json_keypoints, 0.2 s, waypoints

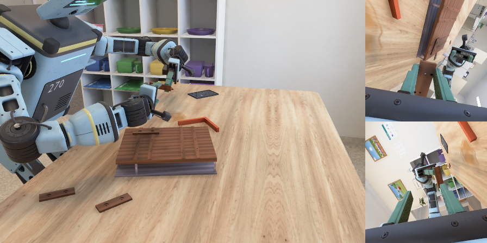R 528 -50 956, 0 100 0, -19 0 -98, 54. L 499 168 920, -1 -88 -48, 19 -47 86, 29. Base. Camera 893 -1074 1286, -24 90 -38, 97 25 -1
{"right": {"points": [527.7, -170.2, 955.9, 534.5, -50.2, 992.2, 520.5, -50.3, 919.4]}, "left": {"points": [500.5, 272.7, 977.2, 503.5, 155.8, 940.8, 494.3, 179.2, 898.3]}, "base": [0.0, 0.0, 0.000]}

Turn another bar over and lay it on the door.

{"right": {"points": [527.4, -170.1, 955.7, 534.1, -50.0, 992.0, 520.2, -50.1, 919.1]}, "left": {"points": [516.0, 230.9, 966.8, 517.3, 114.5, 935.8, 513.5, 121.2, 917.2]}}
